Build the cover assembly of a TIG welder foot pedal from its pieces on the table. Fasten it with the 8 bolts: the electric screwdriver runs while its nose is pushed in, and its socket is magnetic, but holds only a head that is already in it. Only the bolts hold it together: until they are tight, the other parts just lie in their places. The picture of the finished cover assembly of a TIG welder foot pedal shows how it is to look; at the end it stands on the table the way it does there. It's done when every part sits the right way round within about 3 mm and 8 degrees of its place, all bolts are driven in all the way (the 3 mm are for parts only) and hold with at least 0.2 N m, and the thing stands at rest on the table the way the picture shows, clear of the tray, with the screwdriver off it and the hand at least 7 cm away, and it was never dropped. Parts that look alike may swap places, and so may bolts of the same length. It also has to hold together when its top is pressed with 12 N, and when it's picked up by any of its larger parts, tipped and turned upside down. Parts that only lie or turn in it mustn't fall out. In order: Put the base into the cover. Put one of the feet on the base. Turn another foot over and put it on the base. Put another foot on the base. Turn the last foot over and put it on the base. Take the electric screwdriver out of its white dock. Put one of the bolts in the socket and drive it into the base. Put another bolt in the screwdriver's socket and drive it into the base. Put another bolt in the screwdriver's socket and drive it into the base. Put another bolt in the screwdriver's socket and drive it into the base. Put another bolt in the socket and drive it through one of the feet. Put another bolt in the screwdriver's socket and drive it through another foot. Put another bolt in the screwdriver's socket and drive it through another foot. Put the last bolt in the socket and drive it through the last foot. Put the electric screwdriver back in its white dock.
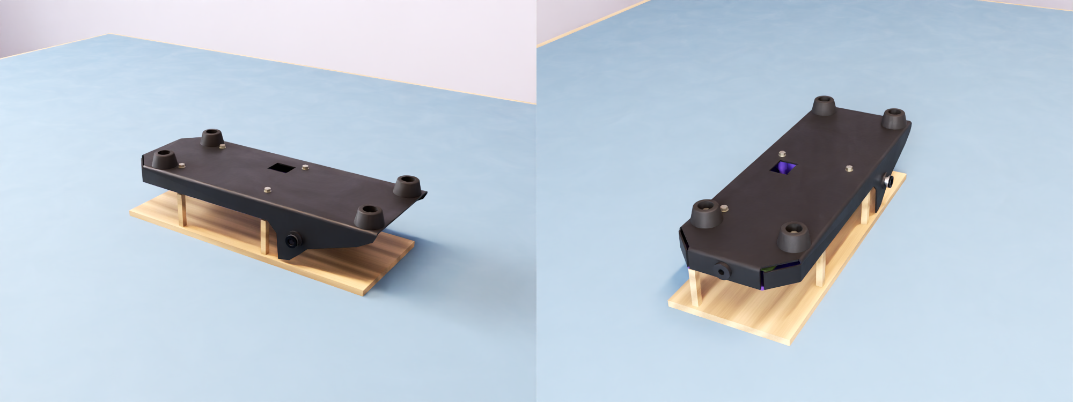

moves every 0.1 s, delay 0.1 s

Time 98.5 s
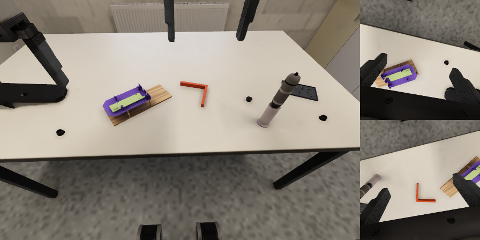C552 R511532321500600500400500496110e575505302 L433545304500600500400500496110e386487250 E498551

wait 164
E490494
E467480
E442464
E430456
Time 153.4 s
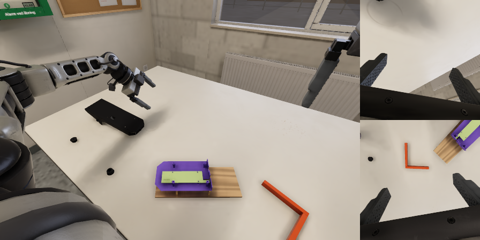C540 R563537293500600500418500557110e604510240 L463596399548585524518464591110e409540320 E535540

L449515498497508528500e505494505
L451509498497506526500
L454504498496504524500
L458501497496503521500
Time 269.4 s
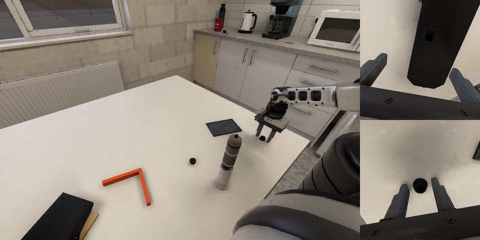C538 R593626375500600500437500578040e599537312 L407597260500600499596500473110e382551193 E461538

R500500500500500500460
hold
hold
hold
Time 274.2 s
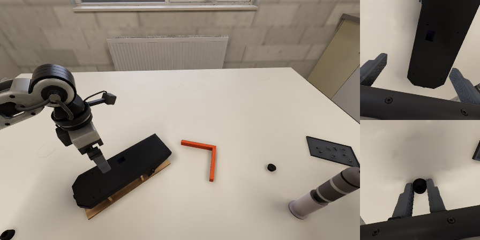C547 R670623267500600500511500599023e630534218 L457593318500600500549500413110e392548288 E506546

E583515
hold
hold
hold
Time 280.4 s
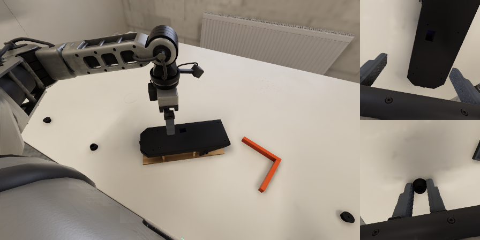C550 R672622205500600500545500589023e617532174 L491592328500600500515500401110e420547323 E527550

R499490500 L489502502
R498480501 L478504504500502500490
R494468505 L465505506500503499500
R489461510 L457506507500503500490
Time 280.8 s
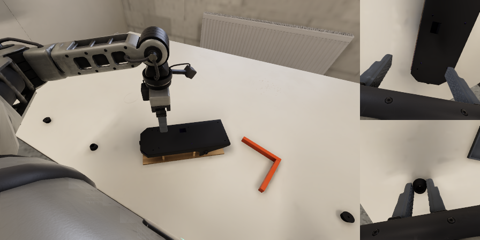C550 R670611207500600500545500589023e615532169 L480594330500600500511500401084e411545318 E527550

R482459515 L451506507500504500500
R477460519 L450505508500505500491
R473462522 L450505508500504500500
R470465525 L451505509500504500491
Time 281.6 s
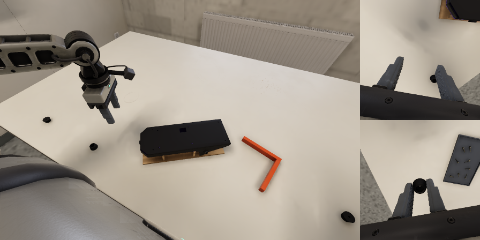C550 R645582227501600500545500589023e611531163 L437598337500600500498500400047e385528292 E527550

R463479531 L451504508500505501500
R462481532 L451505508500506501492
R462483532 L450506508500506500500
R461485532 L449506508500506500500
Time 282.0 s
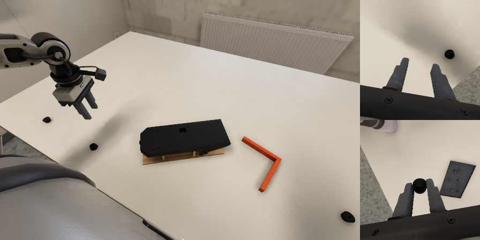C550 R631575239500600500545500589023e615530170 L419600340500600500490500400040e382521283 E527550

R461486531 L450506509500506500500
R460488531e513490529 L451507509500506500500
R460489533 L451507509500506500500e498499496
R460491533e513487537 L451507508501506501500
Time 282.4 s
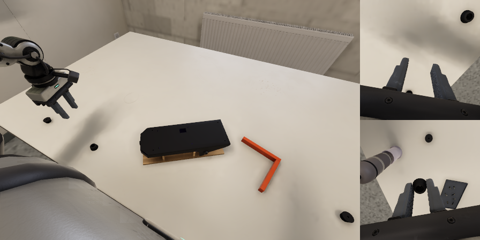C550 R614571252500600500545500589023e621528182 L397604344501600499482500402040e381520280 E527550

R460494533 L452509508500507501500e500506501
R460495534e509487544 L451510508500508500500
R460497534 L454513508500508500500e502511509
R459497534e502483549 L458515508501508501500
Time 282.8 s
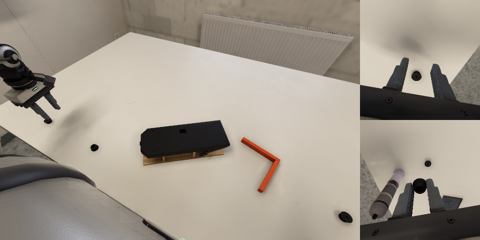C550 R597569267501600500545500589023e625524201 L377609347501600500472500404040e381523282 E527550

R459502533 L470519505500508501500
R460500534 L480517504500506500500
R459504532 L490516501500503500500
R459506532e487493551 L497513500
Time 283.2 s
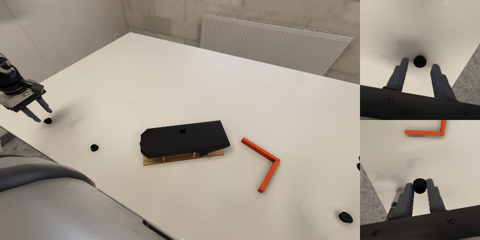C550 R580569281500600500545500589023e623519224 L367616349501600500464500407040e383527287 E527550

R459509533 L500508499
R460510533
R461513533
R462516533
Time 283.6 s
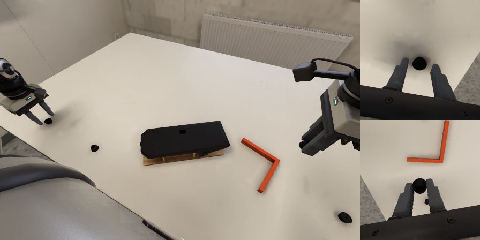C550 R562574295500600499545500589023e614519245 L367619349500600500463500407040e384528288 E527550

R463520531e472505540
R464523530
R466527528
R468531526
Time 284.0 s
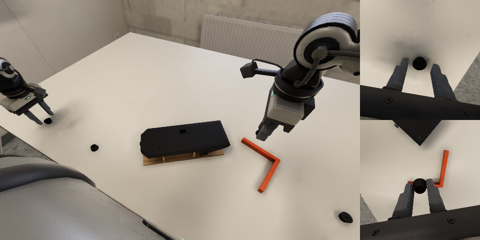C550 R547583308500600499545501589023e601523261 L367618349500600500464500407040e383528288 E527550

R473536523
R478538519
R486536513 L500500500
R493529507
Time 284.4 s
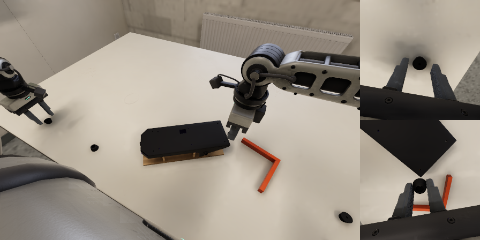C550 R536600316500600499545500589023e591531270 L367618349500600500464500407040e384528288 E527550

R498522503
R500515501
R501508499
R501503500
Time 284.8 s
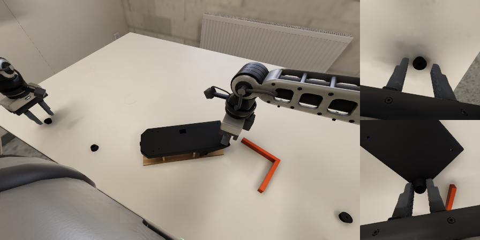C550 R536606316500600500545500589023e590535271 L367618349500600500464500407040e383528288 E527550

hold
hold
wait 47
R500502500
R499505500
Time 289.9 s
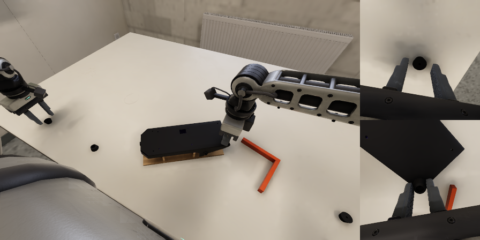C550 R536606317500600500545500589023e590535271 L367618349500600500464500407040e383528288 E527550

R499506499
hold
R501501500500500500515
R501501500500500500513
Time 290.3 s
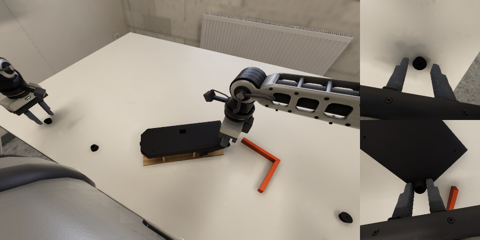C550 R536607316500600500545500589031e589536271 L367618349500600500464500407040e383528288 E527550

hold
hold
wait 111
L500501500
L500504501
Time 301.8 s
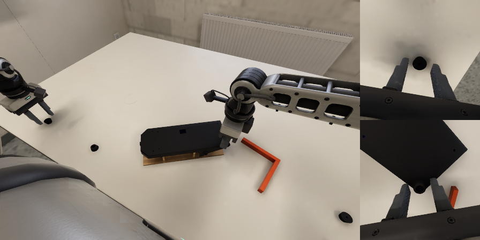C550 R536608316500600500545500589036e589536271 L367618349500600500464500407040e383528288 E527550

L500507501
L499508501
L499506500
L500503500
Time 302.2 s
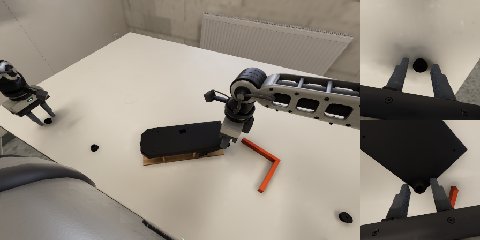C550 R536608316500600500545500589036e589536270 L367621349500600500464500407040e384529290 E527550

hold
L500500500500501500460
hold
L500500500500500500500
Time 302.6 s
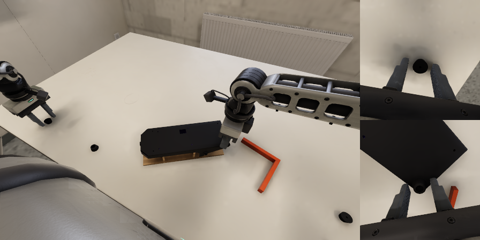C550 R536608316500600500545500589036e589536271 L367621349500600500463500407040e384529290 E527550

hold
hold
hold
hold
hold
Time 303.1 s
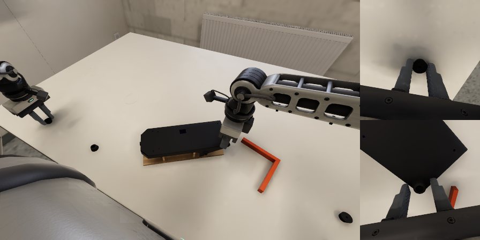C550 R536608316500600500545500589036e589536271 L367621349500600500463500407024e384529290 E527550

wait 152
R500495500 L500496500
R500487500 L501488500499499499500
R502479499502500505500 L508481497498495496500
R507475496506500513500 L522479493495490491500
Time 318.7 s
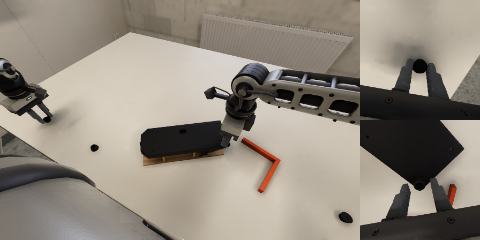C550 R537601316495600502545500589036e592534269 L370616348504600498468499405024e384528288 E527550

R517472491510500520504 L536479490492487488500
R526472486512500524500 L546480489491486487500
R531473482513500525500 L551482487492487488500
R534475480512500525497 L553483487492488490500
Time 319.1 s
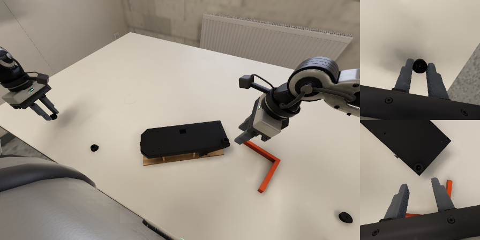C550 R546591311466592518545500589040e613536248 L386609344521597490484493402024e382525285 E527550

R535476479512500524500 L552484487491489491500e498498493
R537477479511500523500e523510429 L552485487491490491500
R537478478511500524500 L552485487492491491500e498500495
R537477477512500525500 L552486487492491492500
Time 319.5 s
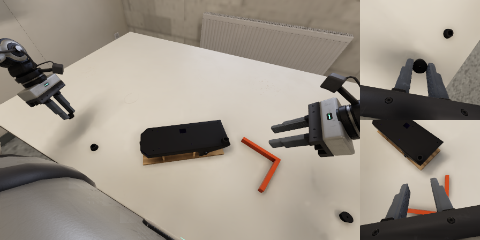C550 R561580302437571532545500589037e624540217 L409602338535592482497482402024e381523282 E527550

R537479477512499525500 L553487486491491492500
R538477478513499526500 L552487486491492492500
R534478480514500527500 L552487487491492493500
R528480483514500528500 L552487487491492493500
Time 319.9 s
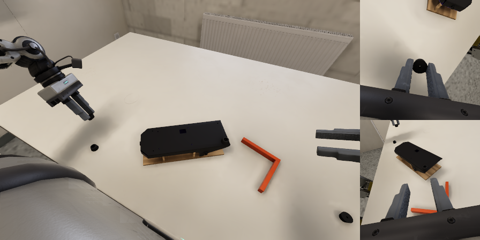C550 R577570292417535542545500589037e623542197 L431596333547585476507469405024e382524283 E527550

R518483489513500525500 L552488486491492493500
R506488496511500521500 L552488486491492493500
R495493502507499515500 L552488487490493494500
R488497506 L551487488490493494500
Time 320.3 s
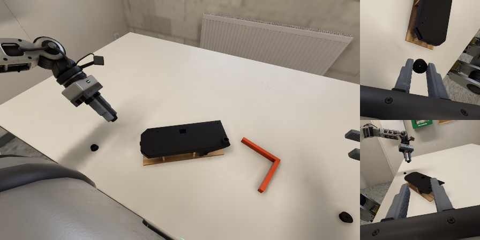C550 R580565290411500545545500589037e622547195 L456590326559575470515453413024e383526287 E527550

R486499507e501502507 L551488488490494494500
R486500506500500500500 L551488487491494494500
R490500505 L551488487490494494500
L551488487490493494500
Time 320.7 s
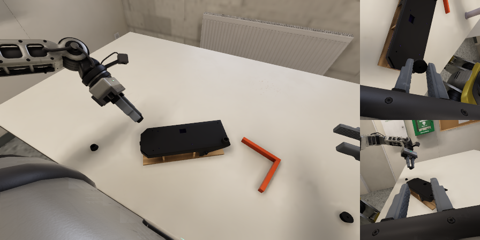C550 R576564292411500545545500589037e622547197 L475585321566566466517442421024e386530294 E527550

L552488487490494494500
L552488487489494494500
L551488487489495494500
L551488486489495494500
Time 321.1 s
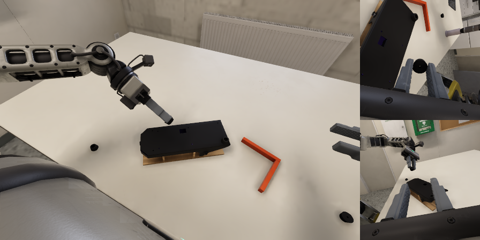C550 R575564292411500545545500589037e622547197 L498580315574555462518428433024e394537304 E527550

L551487486489495495500e525514525
L551488487489495495500
L551489487488495495500
L551489486488496495500
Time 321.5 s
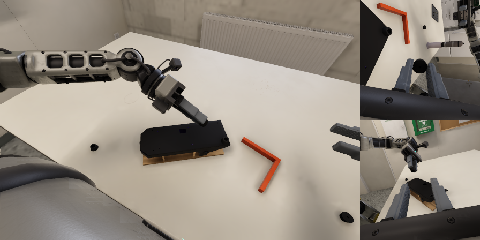C550 R575564292411500545545500589037e622547197 L520575309581542459517416448024e406544315 E527550

L551489487488496495500
L551489487487496494500
L551490487487496494500
L551491487486497495500
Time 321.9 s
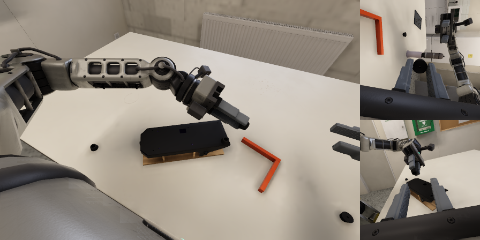C550 R575564292411500545545500589037e622547197 L542570303586527456512407465024e423552323 E527550

L551490488485497495500
L550490488484497494500
L545491488484498494500
L537493490485498494500
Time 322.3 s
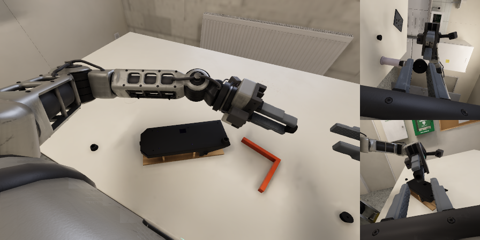C550 R575564292411500545545500589037e622547197 L563566298588510454505401488024e442561324 E527550

L528495492488498495500
L519498493493499497500
L511499495497500499500
hold
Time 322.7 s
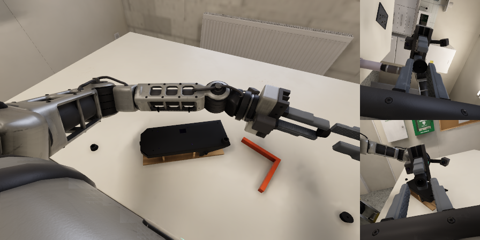C550 R575564292411500545545500589037e622547197 L572564295589500455500400500024e451568322 E527550

L501500499
hold
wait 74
R499500501
R497500502
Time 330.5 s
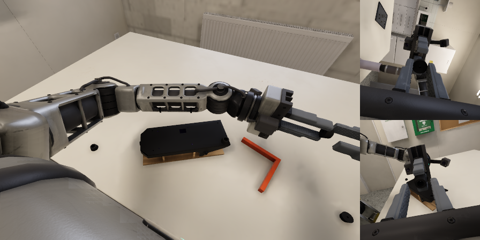C550 R575564293411500545545500589037e622547198 L572564294589500455500400500024e451568322 E527550

R495499504
R494499504
R494499503
R496500502
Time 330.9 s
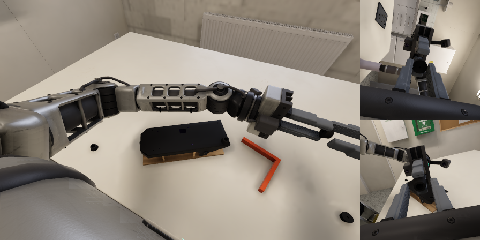C550 R573564294411500545545500589037e622548199 L572564294589500455500400500024e451568322 E527550

hold
hold
R500500500500500500463
hold
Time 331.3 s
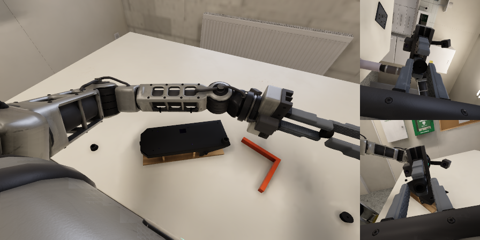C550 R573564294411500545545500589022e622548199 L572564295589500455500400500024e451568322 E527550

hold
hold
hold
hold
hold
hold
hold
hold
hold
hold
hold
R500500500
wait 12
L500500500500500500514
hold
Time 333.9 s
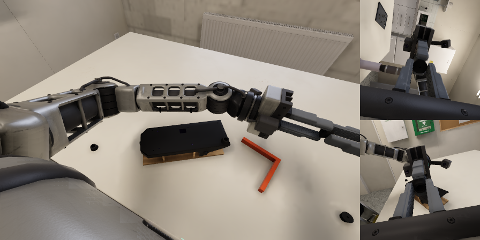C550 R573564294411500545545500589021e622548199 L572564294589500455500400500029e451568322 E527550

hold
hold
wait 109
R505500498 L495500503
R512500494499500499500 L487500507
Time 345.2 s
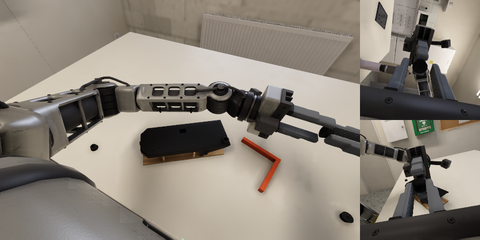C550 R574564293411500545545500589021e622548199 L571564295589500455500400500038e450568322 E527550

R513503495497500494500 L479500511
R506508501493500486500 L473499514
R494514511489500479500 L466500517
R483517520487500475500 L460500521
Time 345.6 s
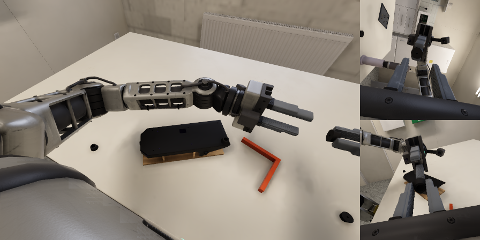C550 R574568296414526543545500589021e623545199 L558564302589500455500400500038e439567321 E527550

R475519527487500474500 L456500522
R471520530488500475500e502489544 L455499523
R470520530489500477500 L456499523e463490490
R469519529489501478500 L456500523
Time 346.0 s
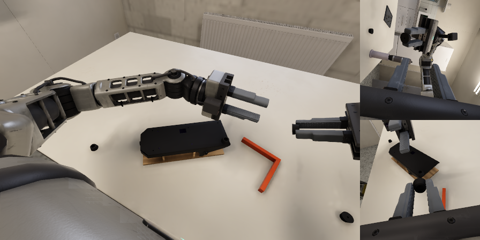C550 R564576306426557536544500590021e624541217 L541564310589500455500400500038e422565317 E527550

R469520529489501478500 L456500523
R470520529490501479500 L456501523
R471519529490500480500 L455501523
R471519528490500480500 L455500522
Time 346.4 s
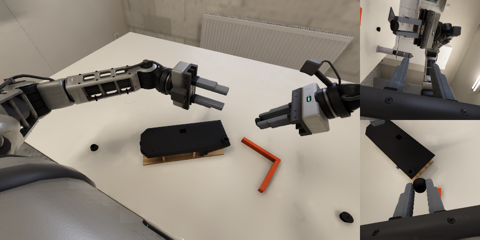C550 R549585320451584524544501590021e616534243 L519564321589500455500400500038e409560311 E527550

R470520527490501479500 L458500520
R470521527490501479500 L462500518
R472523525490500478500 L470501515
R475525523489500478500 L479501511
